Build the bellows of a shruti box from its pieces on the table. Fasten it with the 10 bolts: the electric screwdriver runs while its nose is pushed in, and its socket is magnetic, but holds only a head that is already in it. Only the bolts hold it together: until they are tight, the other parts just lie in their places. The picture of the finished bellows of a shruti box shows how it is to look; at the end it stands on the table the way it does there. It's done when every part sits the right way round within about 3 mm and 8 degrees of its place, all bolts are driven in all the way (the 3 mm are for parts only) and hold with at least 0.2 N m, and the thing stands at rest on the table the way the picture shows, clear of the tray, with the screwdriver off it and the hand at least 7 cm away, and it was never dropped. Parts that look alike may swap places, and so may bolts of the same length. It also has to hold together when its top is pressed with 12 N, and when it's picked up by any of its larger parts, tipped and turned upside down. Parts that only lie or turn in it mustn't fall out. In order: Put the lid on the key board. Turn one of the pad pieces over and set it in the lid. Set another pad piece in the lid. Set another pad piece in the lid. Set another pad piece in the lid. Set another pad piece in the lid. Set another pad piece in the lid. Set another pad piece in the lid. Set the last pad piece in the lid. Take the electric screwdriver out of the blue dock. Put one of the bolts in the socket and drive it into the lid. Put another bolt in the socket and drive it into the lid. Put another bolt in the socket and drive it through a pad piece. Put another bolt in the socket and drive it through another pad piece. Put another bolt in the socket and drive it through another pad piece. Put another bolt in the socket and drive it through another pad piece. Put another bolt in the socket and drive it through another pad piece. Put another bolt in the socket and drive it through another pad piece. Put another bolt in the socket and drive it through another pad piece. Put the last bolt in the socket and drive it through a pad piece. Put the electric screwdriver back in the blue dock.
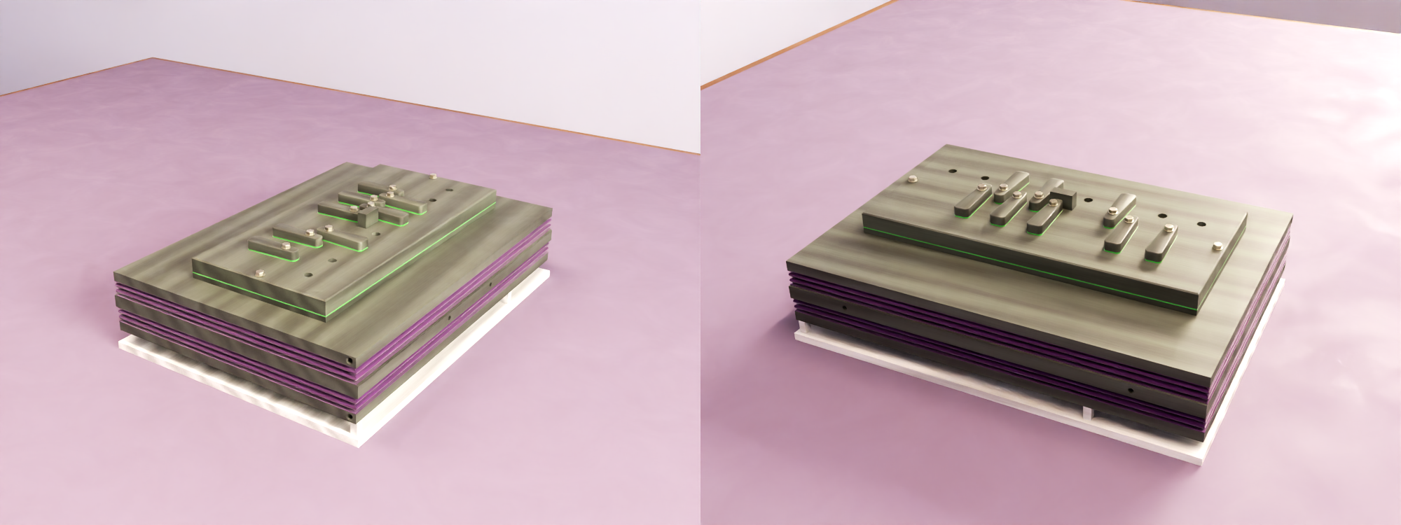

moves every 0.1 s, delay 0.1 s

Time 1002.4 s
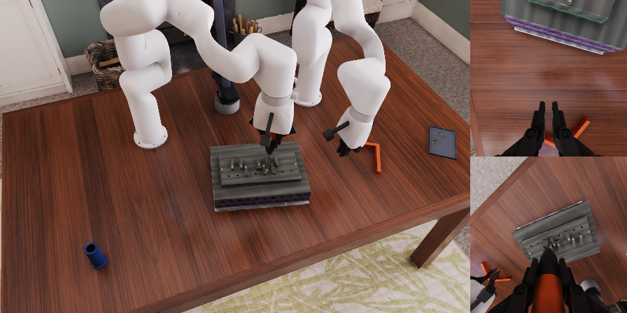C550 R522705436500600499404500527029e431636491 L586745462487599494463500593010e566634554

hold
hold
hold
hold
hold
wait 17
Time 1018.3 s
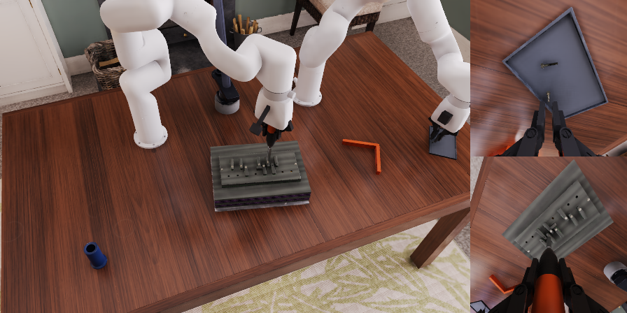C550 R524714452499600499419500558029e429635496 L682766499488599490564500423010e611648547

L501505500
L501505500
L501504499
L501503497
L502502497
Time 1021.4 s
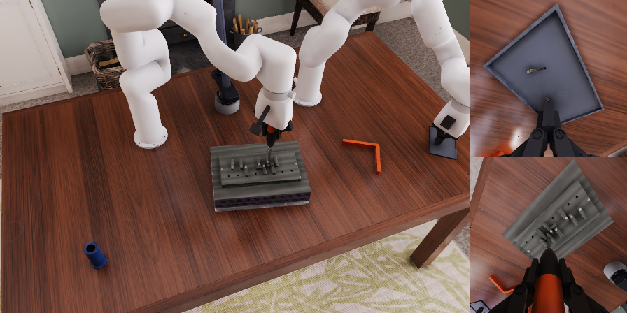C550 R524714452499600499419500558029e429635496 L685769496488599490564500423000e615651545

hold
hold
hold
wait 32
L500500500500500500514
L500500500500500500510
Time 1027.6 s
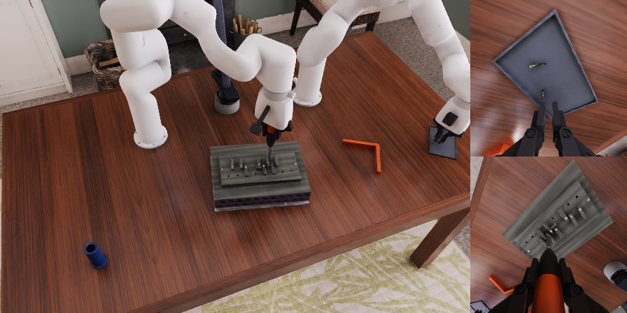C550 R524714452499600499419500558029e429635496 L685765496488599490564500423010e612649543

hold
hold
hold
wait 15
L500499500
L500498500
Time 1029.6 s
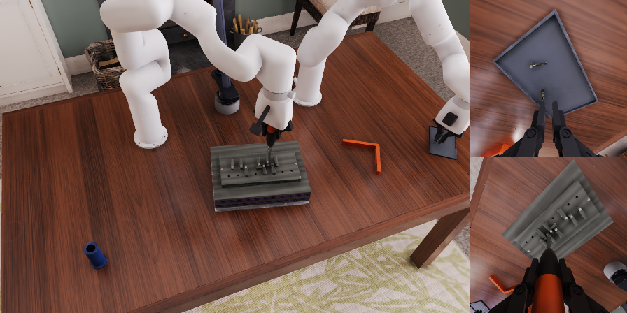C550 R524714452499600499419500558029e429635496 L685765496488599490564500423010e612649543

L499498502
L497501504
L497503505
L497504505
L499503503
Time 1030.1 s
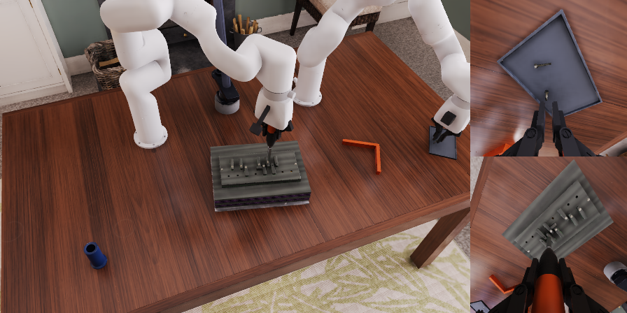C550 R524714452499600499419500558029e429635496 L684766497487599490564500423010e611649544

hold
hold
hold
hold
hold
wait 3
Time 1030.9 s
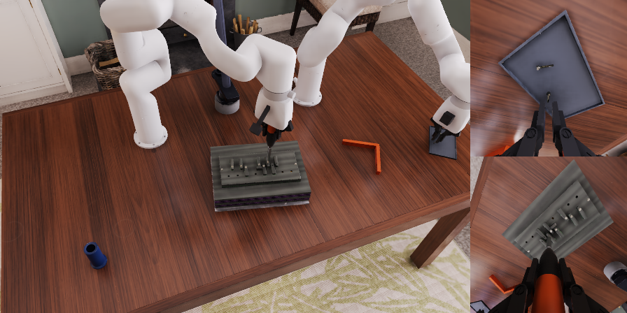C550 R524714452499600499419500558029e429635496 L684766498488599490564500423010e611649544

hold
hold
hold
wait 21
L501502499
L501503498
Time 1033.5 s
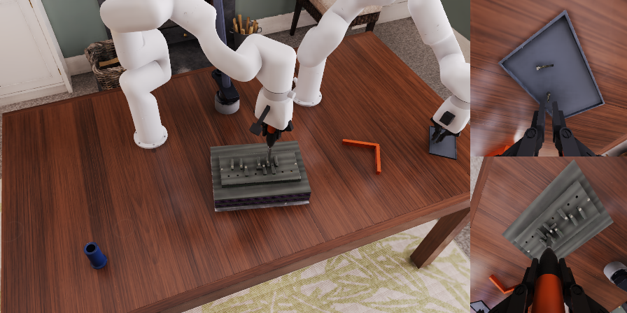C550 R524714452499600499419500558029e429635496 L684766498488599490564500423010e611649544

L500505498
L500505499
L500506500
L501504500
L502502499
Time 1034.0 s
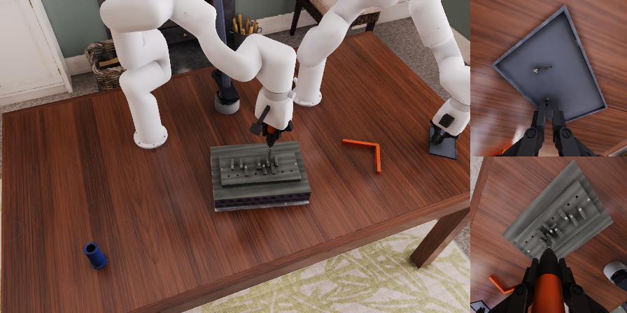C550 R524714452499600499419500558029e429635496 L684769497487599490564500423010e613650543

L502500498
L501501498
L501502498
L501502498
L500503499
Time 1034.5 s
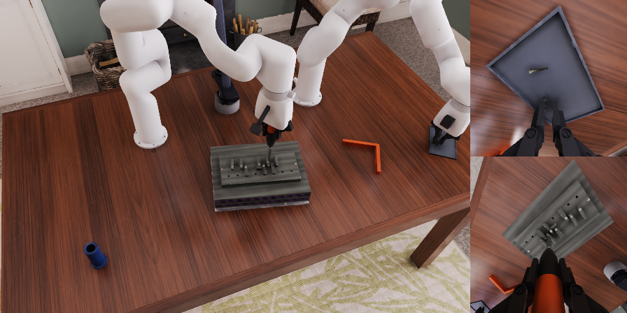C550 R524714452499600499419500558029e429635496 L685769496488599490564500423010e613651543

L500500500
hold
hold
hold
hold
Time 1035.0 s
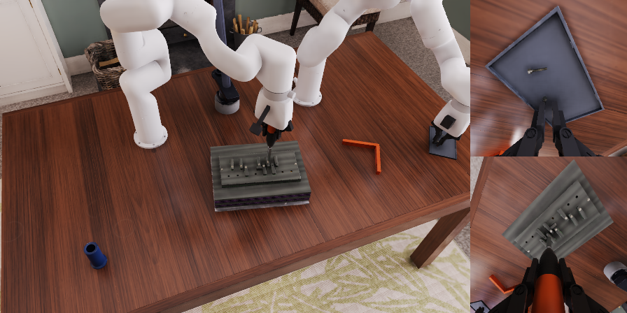C550 R524714452499600499419500558029e429635496 L685769496488599490564500423010e614651543

L500500500500500500490
hold
hold
hold
hold
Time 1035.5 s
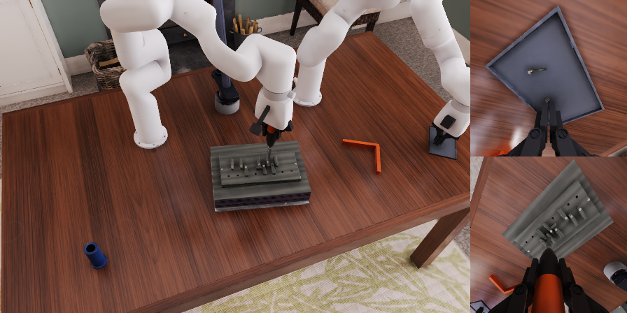C550 R524714452499600499419500558029e429635496 L685769496488599490564500423000e614651543

hold
hold
hold
hold
hold
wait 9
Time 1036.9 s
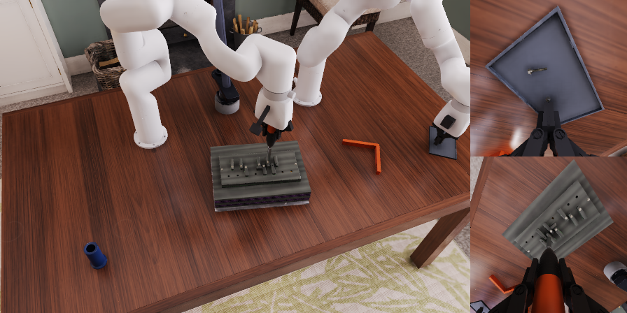C550 R524714452499600499419500558029e429635496 L685769496488599490564500423000e614651543

hold
hold
hold
hold
hold
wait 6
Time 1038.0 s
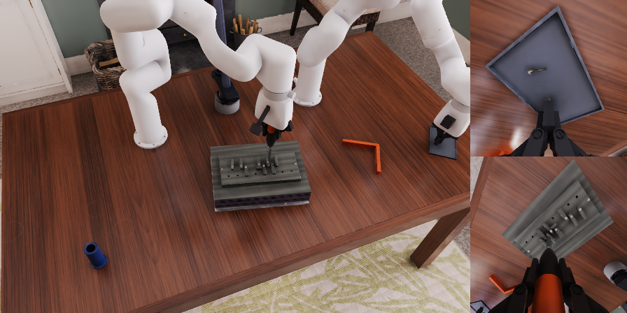C550 R524714452499600499419500558029e429635496 L685769496488599490564500423000e614651543

hold
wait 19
L500500500500500500514
L500500500500500500510
hold
hold
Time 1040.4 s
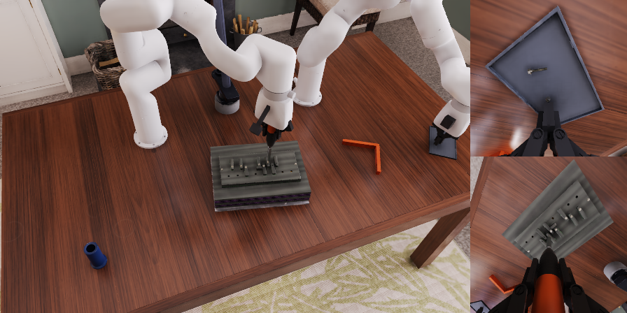C550 R524714452499600499419500558029e429635496 L685769496488599490564500423001e614651543

hold
hold
hold
L500497500
L500494500
L500490500
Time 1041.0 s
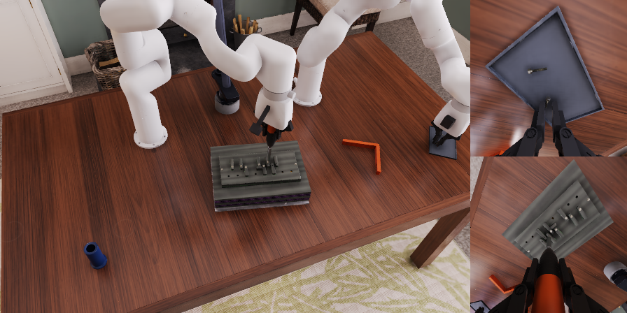C550 R524714452499600499419500558029e429635496 L685769496487599490564500423010e613651543

L500490500
L500492500
hold
hold
hold
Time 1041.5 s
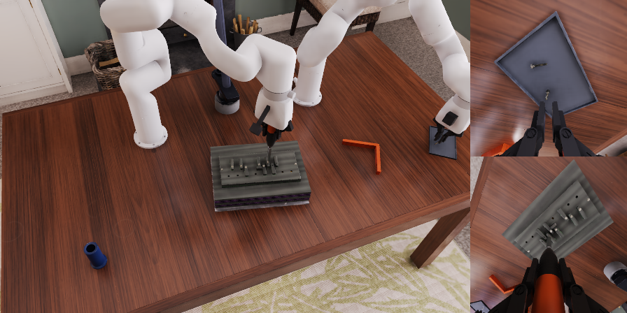C550 R524714452499600499419500558029e429635496 L685765496488599490564500423010e612649543

Le495500491
hold
hold
hold
hold
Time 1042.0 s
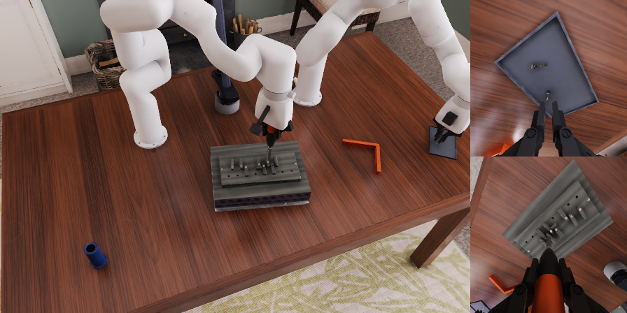C550 R524714452499600499419500558029e429635496 L685765497488599490564500423010e611649541

hold
hold
hold
hold
hold
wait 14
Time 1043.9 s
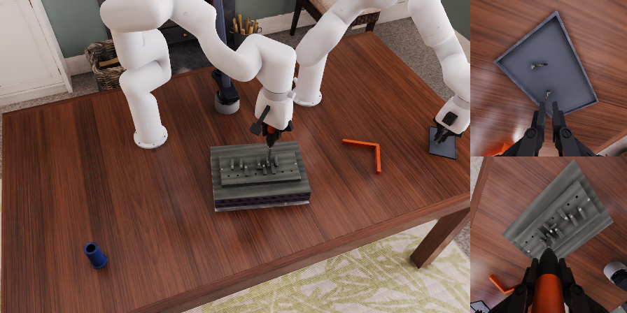C550 R524714452499600499419500558029e429635496 L685765496488599490564500423010e611649541

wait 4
L500502501
L499503501
L499505501
L500506500
L500507500
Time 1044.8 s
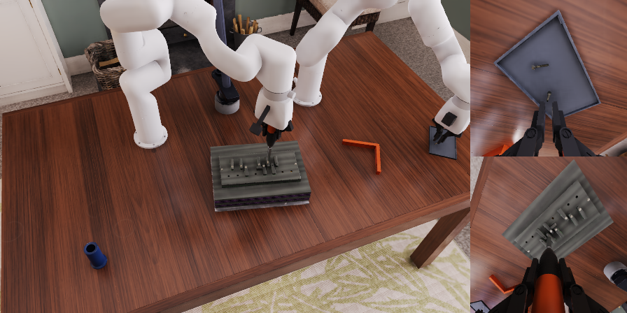C550 R524714452499600499419500558029e429635496 L685766497487599490564500423010e611649541

L500506500
L500505500
L499505500
L499505500
L500504500
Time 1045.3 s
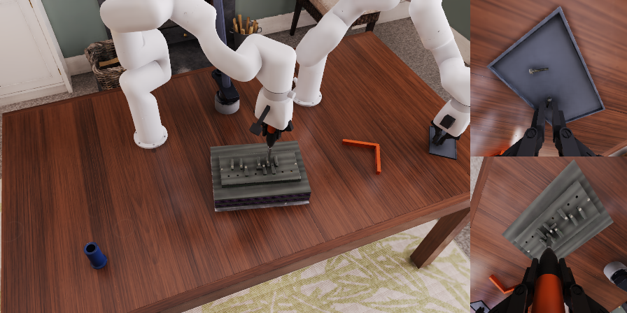C550 R524714452499600499419500558029e429635496 L685769497487599490564500423010e612651540

L500504500
L500504500
L500500500
hold
hold
hold
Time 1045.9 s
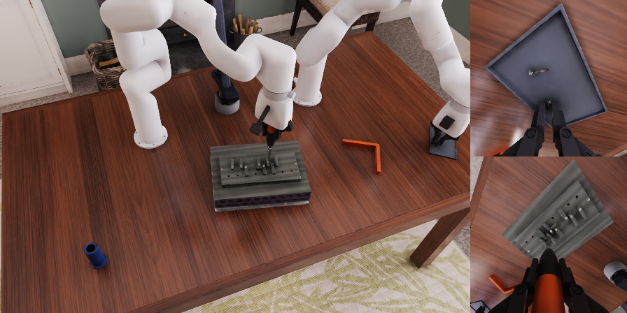C550 R524714452499600499419500558029e429635496 L685770497488599490564500423010e613651540

hold
L500500500500500500490
hold
hold
hold
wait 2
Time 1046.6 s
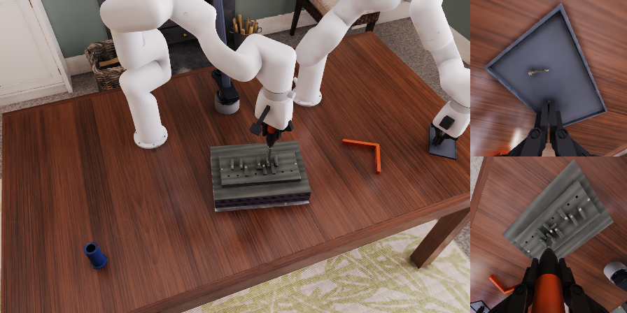C550 R524714452499600499419500558029e429635496 L685770497488599490564500423003e613651540

hold
hold
hold
hold
hold
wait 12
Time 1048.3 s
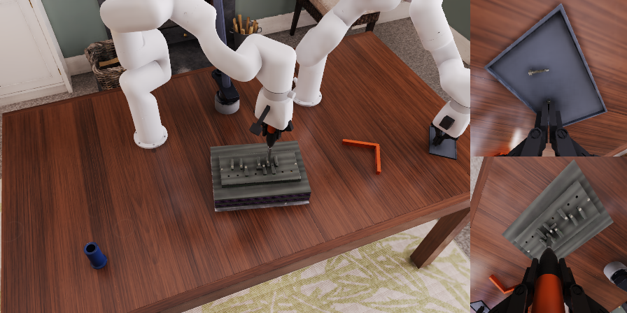C550 R524714452499600499419500558029e429635496 L685770497488599490564500423002e613651540

hold
hold
hold
hold
hold
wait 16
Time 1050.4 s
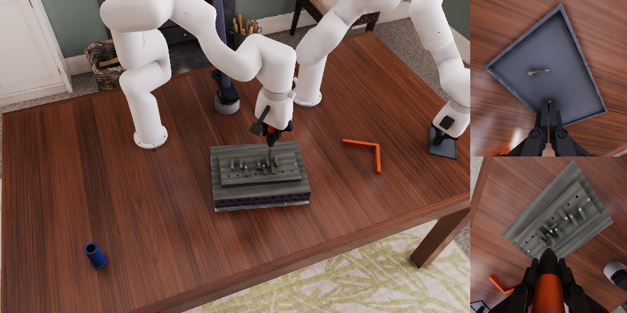C550 R524714452499600499419500558029e429635496 L685770497488599490564500423002e613651540

hold
hold
hold
hold
hold
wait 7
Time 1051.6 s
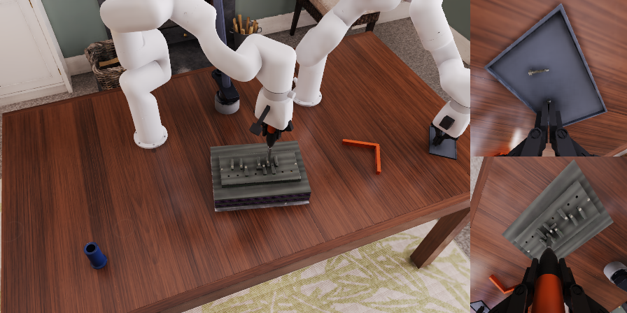C550 R524714452499600499419500558029e429635496 L685770497488599490564500423002e613651540

hold
hold
hold
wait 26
R501500501
R501501501
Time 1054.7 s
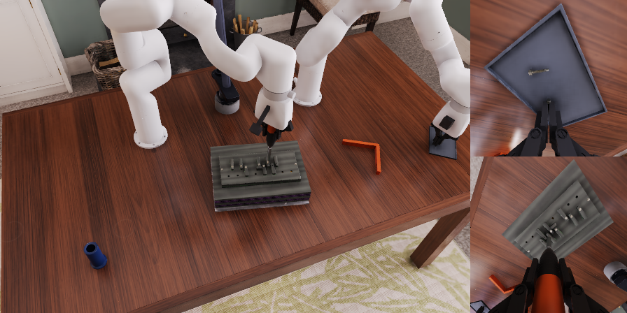C550 R524714452499600499419500558029e429635496 L685770497488599490564500423002e613651540

R501502501
R500502500
R500502500
R500501500
R500501500
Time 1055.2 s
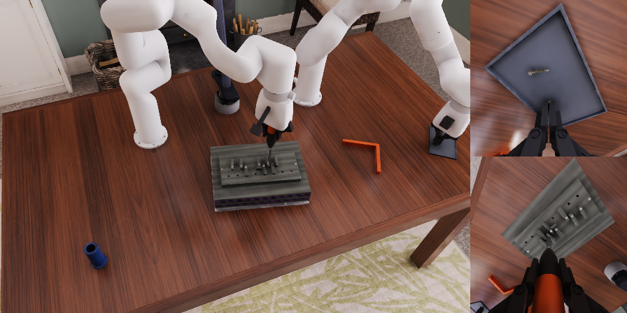C550 R524716452499600499419500558029e429635496 L685770497488599490564500423002e613651540

R500502500
R500502500
R500502500
R500502500
R500503500
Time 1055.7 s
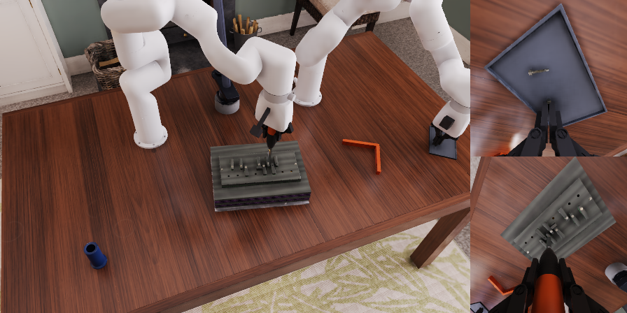C550 R524717452499600499419500558029e429635496 L685770497488599490564500423002e613651540

R500503500
R500502500
R500502500
R500502500
hold
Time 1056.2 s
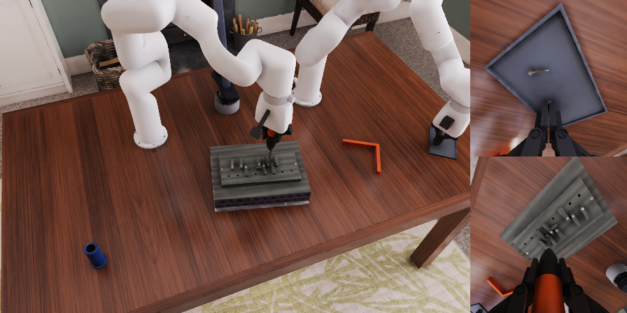C550 R524719452499600499419500558029e429635495 L685770497488599490564500423002e613651540

R500501500
R500501500
R500499500
hold
hold
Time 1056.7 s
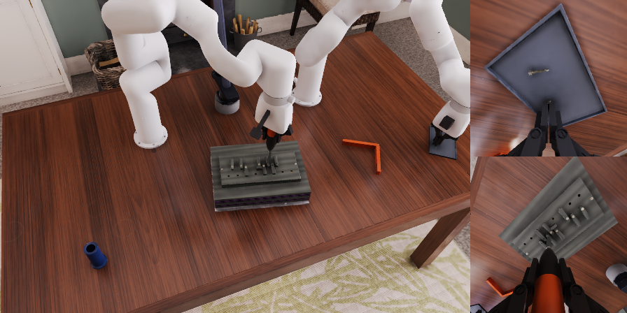C550 R524719452499600499419500558029e429635495 L685770497488599490564500423002e613651540

hold
hold
hold
R500500500
hold
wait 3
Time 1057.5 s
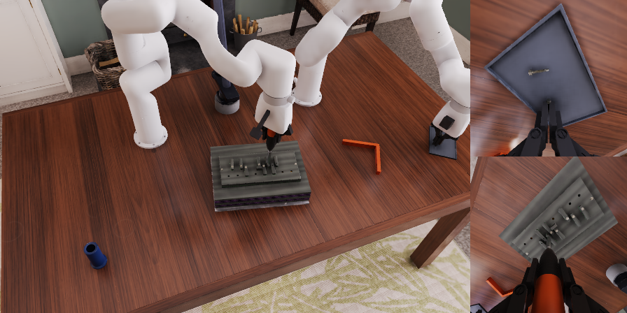C550 R524719452499600499419500558029e429635495 L685770497488599490564500423002e613651540

hold
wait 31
R500501500
R500502500
R500504500
R499504500
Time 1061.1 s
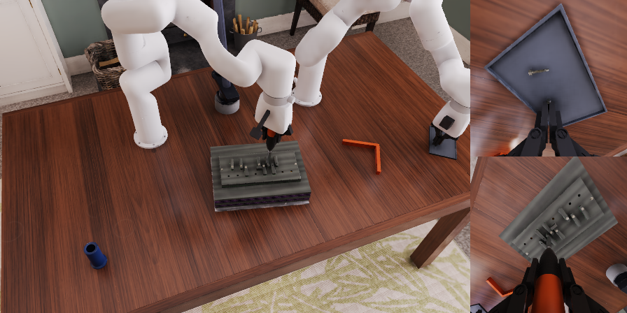C550 R524719452499600499419500558029e429635495 L685770497488599490564500423002e613651540

R498505501
hold
R498505501
hold
R497505501
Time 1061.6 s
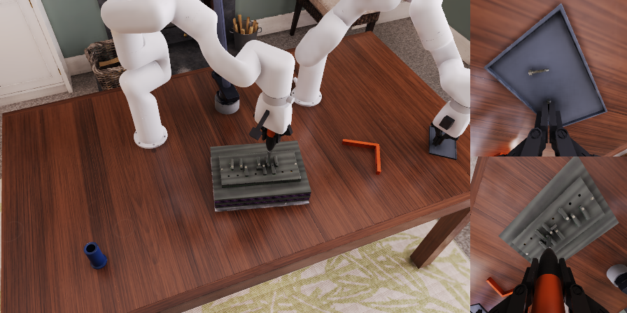C550 R524719452500600499419500558029e429635496 L685770497488599490564500423002e613651540

hold
hold
R498506500
hold
hold
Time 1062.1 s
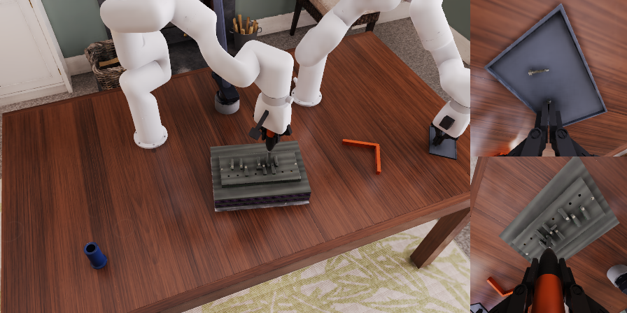C550 R524719452500600499419501558029e429635496 L685770497488599490564500423002e613651540

R498506501
hold
hold
R498506500
hold
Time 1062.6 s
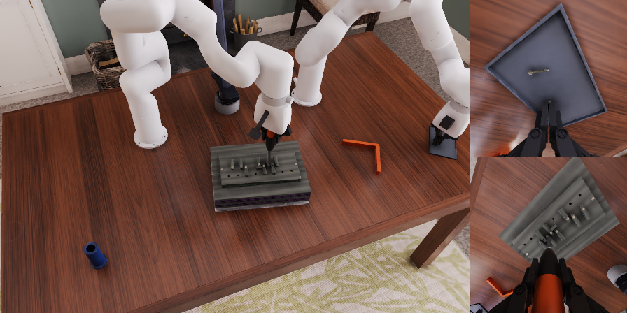C550 R524720452500600499419501558029e429635496 L685770497488599490564500423002e613651540

R498506500
R498506501
hold
hold
R498506501
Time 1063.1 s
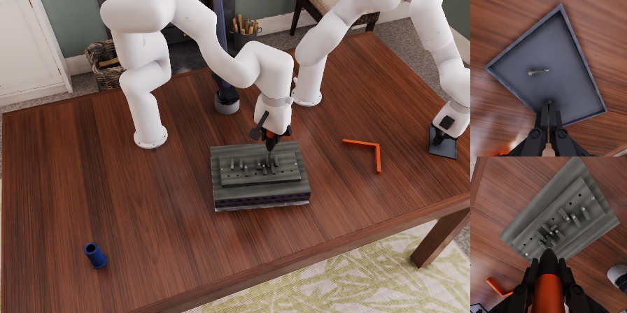C550 R524720452500600499419501558029e429635496 L685770497488599490564500423002e613651540

hold
hold
R498506500
hold
hold
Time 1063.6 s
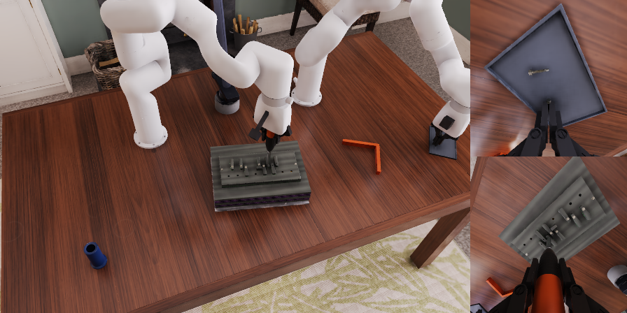C550 R524720452500600499419501558029e429635496 L685770497488599490564500423002e613651540

hold
hold
hold
hold
hold
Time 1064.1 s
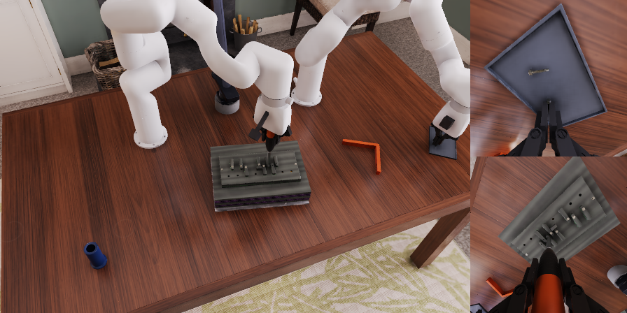C550 R524720452500600499419501558029e429635496 L685770497488599490564500423002e613651540

hold
hold
hold
hold
hold
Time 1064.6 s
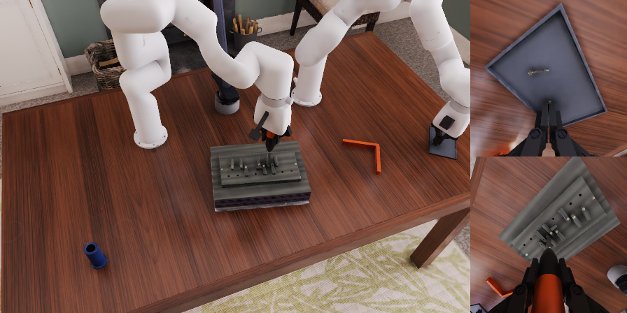C550 R524720452500600499419501558029e429635496 L685770497488599490564500423002e613651540

hold
hold
hold
hold
hold
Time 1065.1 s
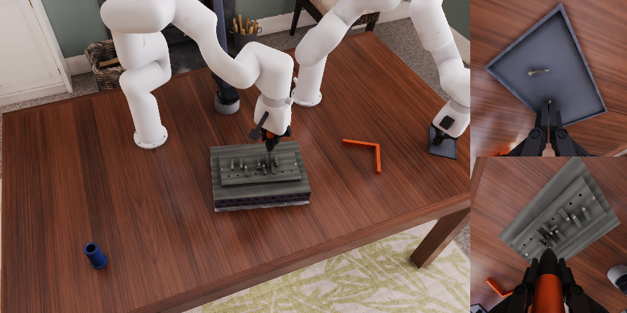C550 R524720452500600499419501558029e429635496 L685770497488599490564500423002e613651540

hold
hold
hold
hold
hold
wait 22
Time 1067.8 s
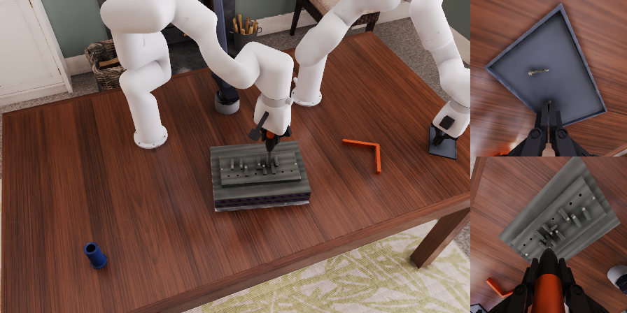C550 R524720452500600499419501558029e429635496 L685770497488599490564500423002e613651540

hold
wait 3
R498505501
hold
R498506501
hold
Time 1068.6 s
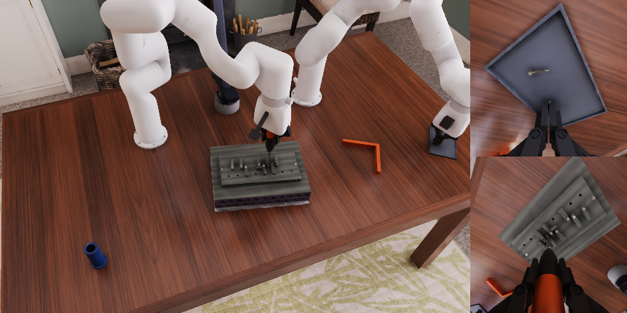C550 R524721452500600499419501558029e429635496 L685770497488599490564500423002e613651540

hold
hold
R498506500
hold
hold
